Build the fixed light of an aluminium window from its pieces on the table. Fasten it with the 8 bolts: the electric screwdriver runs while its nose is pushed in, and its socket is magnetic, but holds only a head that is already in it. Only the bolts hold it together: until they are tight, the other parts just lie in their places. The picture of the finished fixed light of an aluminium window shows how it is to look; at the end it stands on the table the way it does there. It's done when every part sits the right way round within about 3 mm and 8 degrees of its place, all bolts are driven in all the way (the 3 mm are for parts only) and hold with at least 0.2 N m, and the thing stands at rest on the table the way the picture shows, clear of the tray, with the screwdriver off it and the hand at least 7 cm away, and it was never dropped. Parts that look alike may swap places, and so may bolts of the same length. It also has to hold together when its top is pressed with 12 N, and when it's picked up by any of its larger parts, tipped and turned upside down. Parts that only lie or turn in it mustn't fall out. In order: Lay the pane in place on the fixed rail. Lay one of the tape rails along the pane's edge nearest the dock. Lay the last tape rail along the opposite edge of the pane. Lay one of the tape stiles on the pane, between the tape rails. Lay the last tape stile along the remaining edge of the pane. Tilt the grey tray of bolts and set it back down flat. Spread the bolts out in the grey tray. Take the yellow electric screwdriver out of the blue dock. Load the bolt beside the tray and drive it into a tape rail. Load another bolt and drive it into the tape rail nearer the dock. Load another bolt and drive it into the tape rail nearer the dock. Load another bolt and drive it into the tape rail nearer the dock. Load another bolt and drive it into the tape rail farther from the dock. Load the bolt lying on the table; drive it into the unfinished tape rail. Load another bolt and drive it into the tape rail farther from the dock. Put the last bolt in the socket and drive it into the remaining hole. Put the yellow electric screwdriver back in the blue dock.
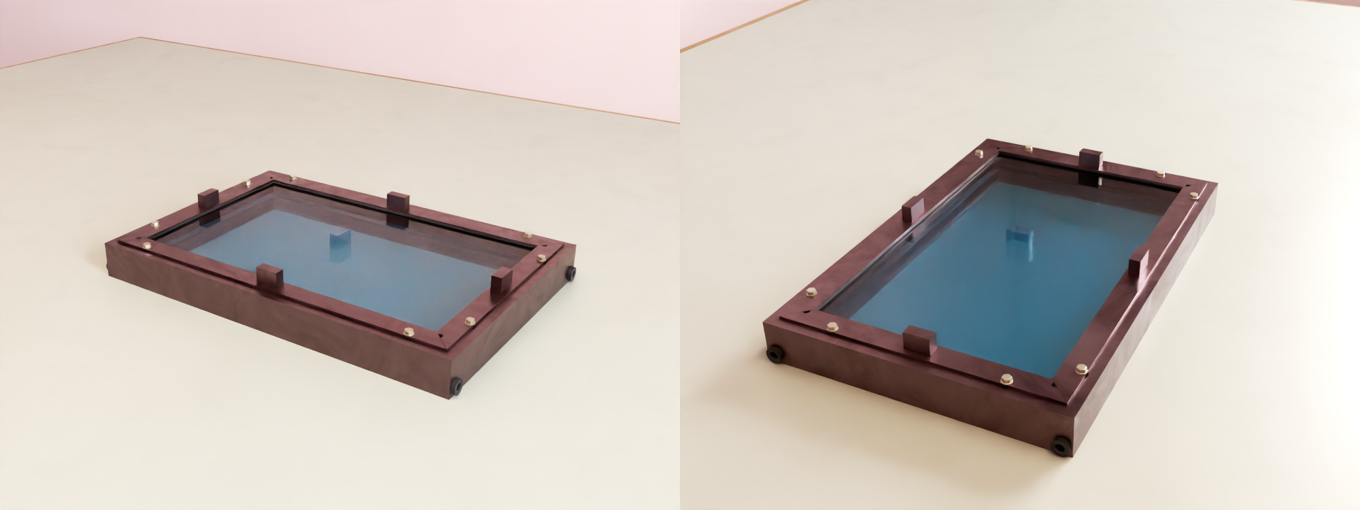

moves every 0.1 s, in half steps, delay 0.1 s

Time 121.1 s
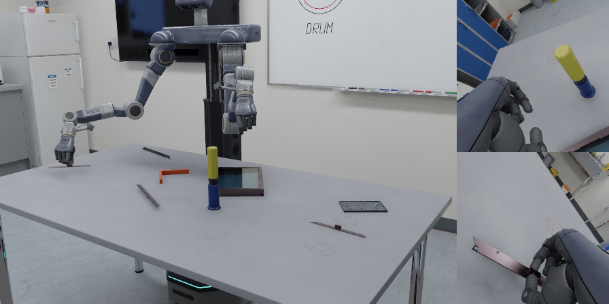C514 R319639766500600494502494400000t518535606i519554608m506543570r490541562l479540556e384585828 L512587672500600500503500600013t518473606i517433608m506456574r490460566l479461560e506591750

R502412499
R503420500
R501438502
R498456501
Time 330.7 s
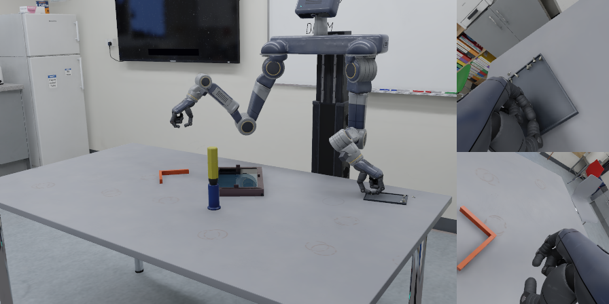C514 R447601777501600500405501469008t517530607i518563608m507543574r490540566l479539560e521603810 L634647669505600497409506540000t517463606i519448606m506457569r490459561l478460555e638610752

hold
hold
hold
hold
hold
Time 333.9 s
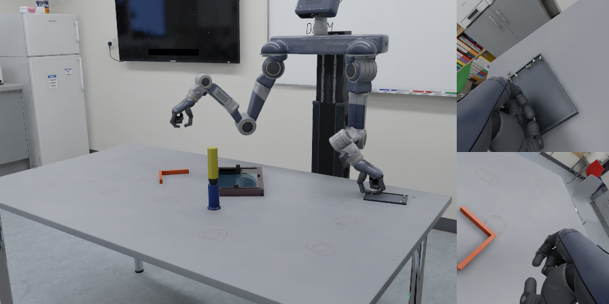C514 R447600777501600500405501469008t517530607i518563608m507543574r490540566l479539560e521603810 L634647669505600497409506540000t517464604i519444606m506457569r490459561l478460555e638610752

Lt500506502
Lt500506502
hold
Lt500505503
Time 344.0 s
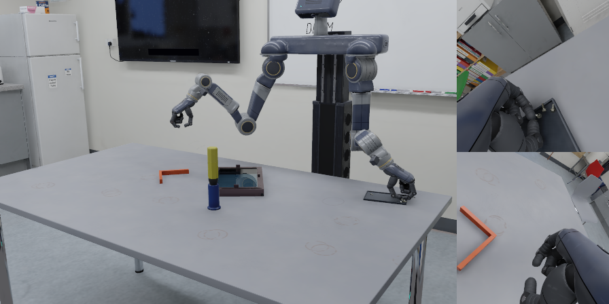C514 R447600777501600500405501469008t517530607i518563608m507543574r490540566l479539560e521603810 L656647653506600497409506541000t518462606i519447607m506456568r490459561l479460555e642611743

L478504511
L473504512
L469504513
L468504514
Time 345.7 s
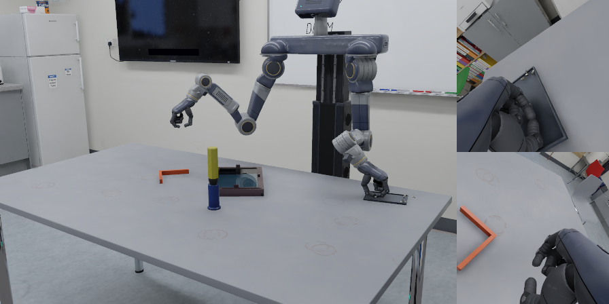C514 R447601777501600500405501469008t517530607i518563608m507543574r490540566l479539560e521603810 L635647661506600497409507541000t518462606i519447607m506456568r490459561l479460555e642611743

Lt500499500
Lt500501500i500499500
Lt500502500i500498500
Lt500504500i499496500
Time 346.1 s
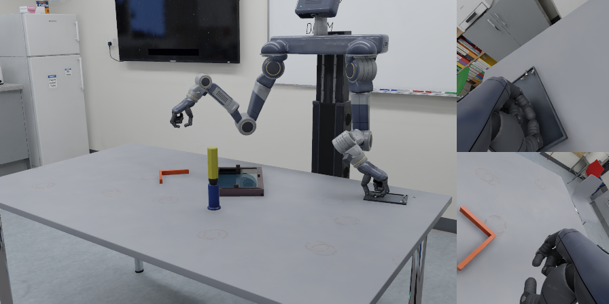C514 R447601777501600500405501469008t517530607i518563608m507543574r490540566l479539560e521603810 L635647661506600497409506541000t518463606i519447606m506456568r490459561l479460555e642611743

Lt500505500i499495500
L501502502t500502500i499496501
Lt500501500i499497501
hold
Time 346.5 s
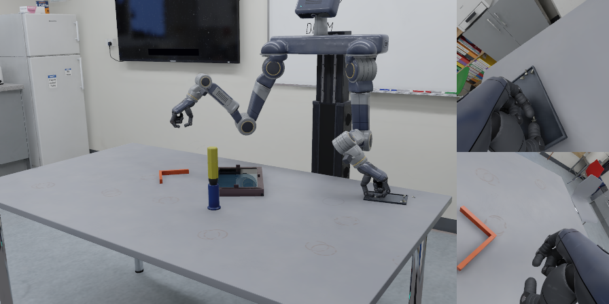C514 R447600777501600500405501469008t517530607i518563608m507543574r490540566l479539560e521603810 L635648661506600497409506541002t518466605i519442606m506456568r490459561l479460555e642611743

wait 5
Lt500501500
Li500500501
L503492500
L506482500
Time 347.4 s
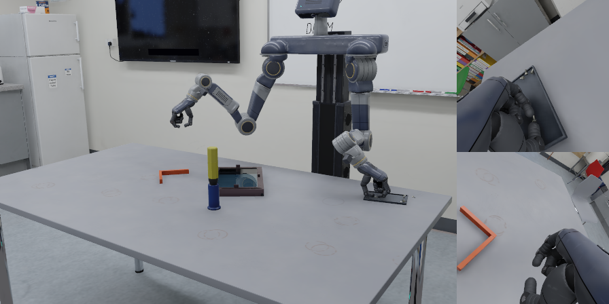C514 R447600777501600500405501469008t517530607i518563608m507543574r490540566l479539560e521603810 L635647661506600498409506541002t518466605i518441607m506456568r490459561l479460555e642611743

L520474496t500501501i500499500m500500502r500500501l500500501
L538470492i500498500r500500502l500500502
L556476486m500501503r500501503
L572486483m500501503r500501503l500500502
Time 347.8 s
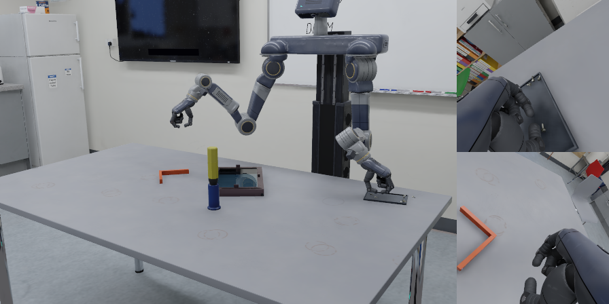C514 R447601777501600500405501469008t517530607i518563608m507543574r490540566l479539560e521603810 L639643660506600498409506541004t518467606i518440607m506457570r490459562l478460556e642611743

L574494485m500500502r500500502
L568498487m500500502r500500502
L552500490m500499502l501501502
L535500494
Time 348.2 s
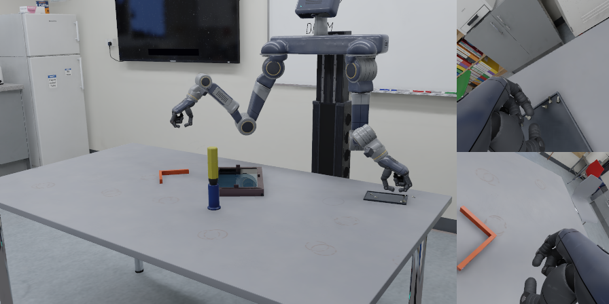C514 R447600777501600500405501469008t517530607i518563608m507543574r490540566l479539560e521603810 L654641657505600498409506541004t518467606i518439607m506457573r490460565l478460558e641611744

L519500497l500501501
hold
hold
hold
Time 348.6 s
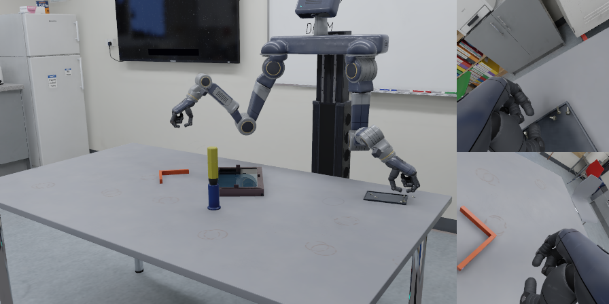C514 R447600777501600500405501469008t517530607i518563608m507543574r490540566l479539560e521603810 L659641656506600498409506541004t518467606i518439607m506456574r490460566l478461560e641611744

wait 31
L502500499
L495506491
L490512482
L489516478
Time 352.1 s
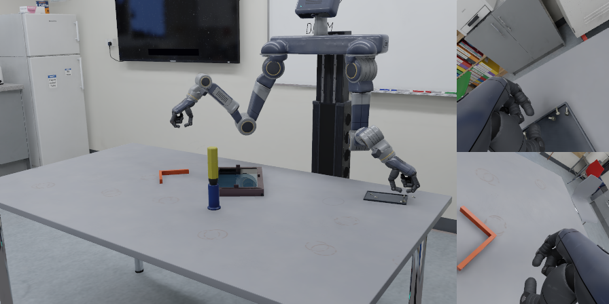C514 R447600777501600500405501469008t517530607i518563608m507543574r490540566l479539560e521603810 L658641655506600497409506541004t518467606i518439607m506456574r490460566l478461560e641611743

L490518479
L495516488
L500514497
hold
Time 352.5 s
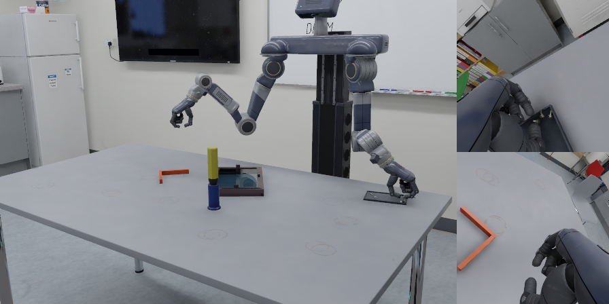C514 R447600777501600500405501469008t517530607i518563608m507543574r490540566l479539560e521603810 L656645651506600498409506541004t518467606i518439607m506456574r490460566l478461560e643611739

hold
hold
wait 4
L501502502
L501504502
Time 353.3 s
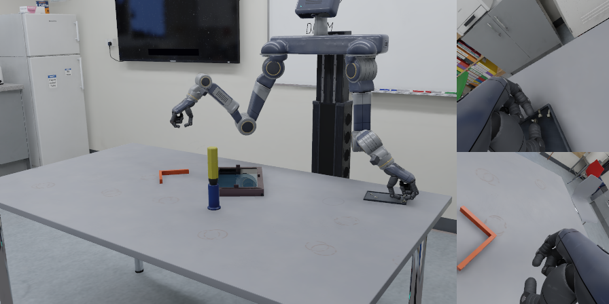C514 R447600777501600500405501469008t517530607i518563608m507543574r490540566l479539560e521603810 L656646651506600497409506541004t518467606i518439607m506456574r490460566l478461560e643611740

L503506500
L503506500
L501506502
L501506502i499499501
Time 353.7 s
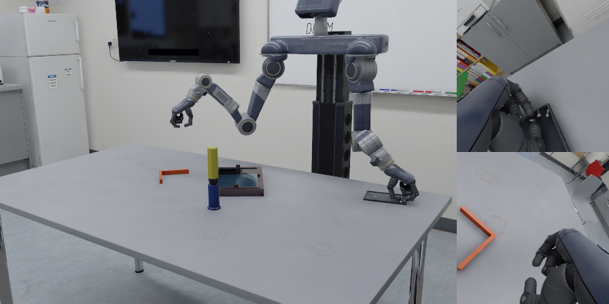C514 R447600777501600500405501469008t517530607i518563608m507543574r490540566l479539560e521603810 L656647650506600497409506541004t518467606i519440607m506456574r490460566l478461560e643611740

L501508502
hold
Li499498502
Li499498503
hold
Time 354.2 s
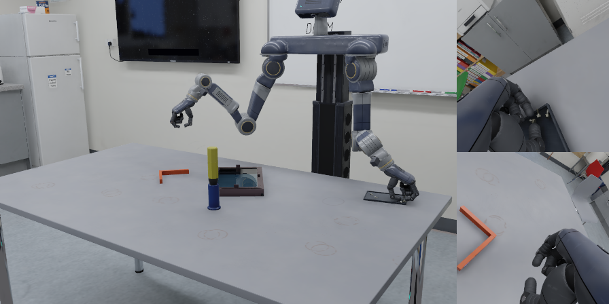C514 R447601777501600500405501469008t517530607i518563608m507543574r490540566l479539560e521603810 L657647650506600497409507541004t518467606i518440606m506456574r490460566l478461560e643611740

Li499497503
Li499497503
Li499497504
Lt500495500i500503502
hold
Li500504501
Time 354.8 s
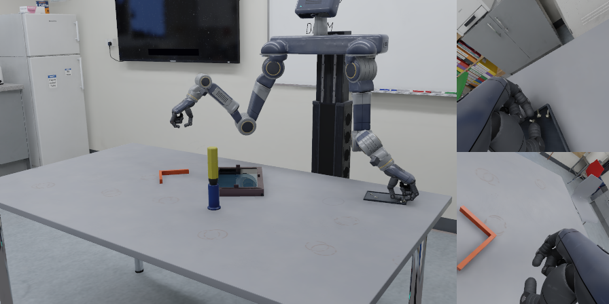C514 R447601777501600500405501469008t517530607i518563608m507543574r490540566l479539560e521603810 L657647650506600496409507540000t518464606i518442607m506456574r490460566l478461560e643611740

Li501504501
Lt500499500i500504501
Lt500499500i500504501
Lt500498500i500504501
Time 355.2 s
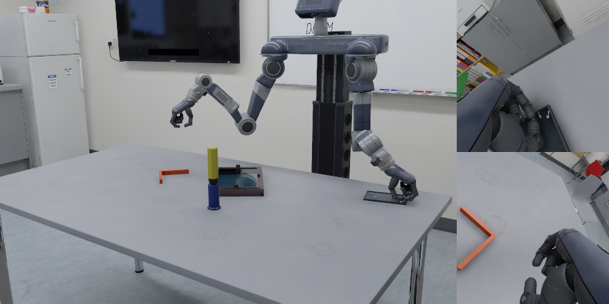C514 R447601777501600500405501469008t517530607i518563608m507543574r490540566l479539560e521603810 L657647650506600496409507540000t518462606i519445607m506456574r490460566l478461560e643611740

Lt500500499i500500501
Lt500499499i500501500m500500498r500500498l501500498
Lt500498498m500500497r500500497
Lt500497499m500500497l501500497
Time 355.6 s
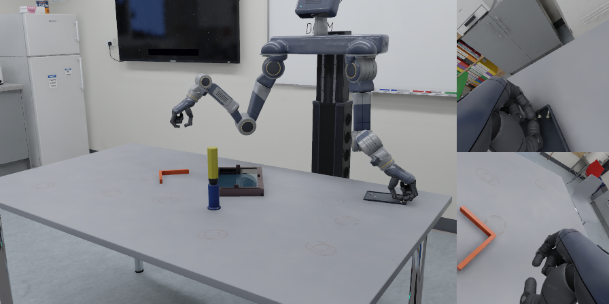C514 R447601777501600500405501469008t517530607i518563608m507543574r490540566l479539560e521603810 L657647650506600497409507540000t517462606i519446607m506456573r490460565l479461559e643611740

Lm500500497r500500497
Lm500500497r500499498l500499498
hold
Lt501498499i500502500r500499499
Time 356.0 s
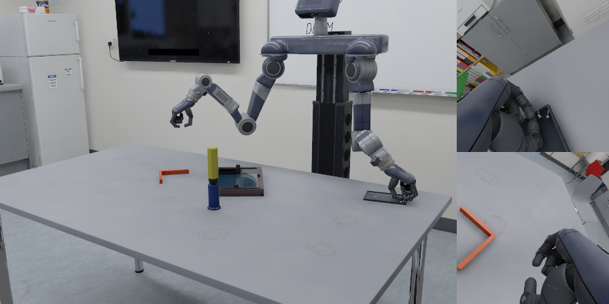C514 R447601777501600500405501469008t517530607i518563608m507543574r490540566l479539560e521603810 L657647650506600497409507540000t517462606i519446607m507456569r490459562l479460556e643611740

hold
hold
hold
hold
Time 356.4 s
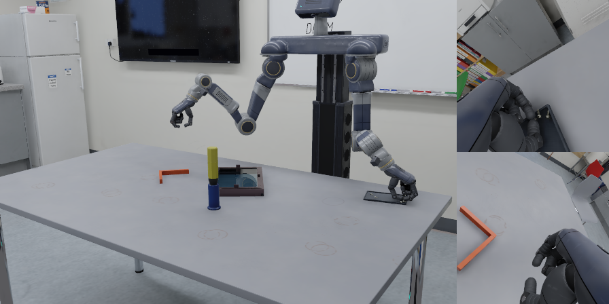C514 R447600777501600500405501469008t517530607i518563608m507543574r490540566l479539560e521603810 L657647650506600497409507540000t518462606i519446606m507456569r490459561l479460555e643611740

L494508505
L487506509
L481506511
L478504514i500501501
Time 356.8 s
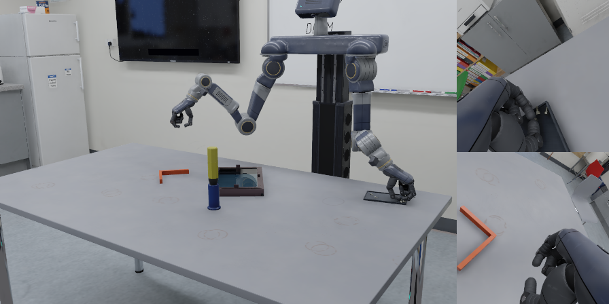C514 R447601777501600500405501469008t517530607i518563608m507543574r490540566l479539560e521603810 L655647651506600497409507540000t518462606i519446606m507456569r490459561l479460555e643611740

L476504518
L475504524
L475506526
L476506531
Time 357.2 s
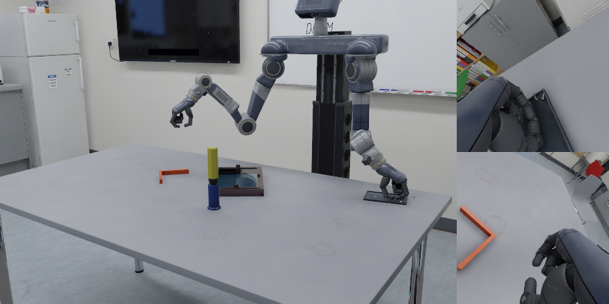C514 R447600777501600500405501469008t517530607i518563608m507543574r490540566l479539560e521603810 L650647655506600497409506541000t518462606i519446607m507456569r490459561l479460555e642611742

L477502532t500498499i500501500
L477500535i500502499
L480500532
L482500528
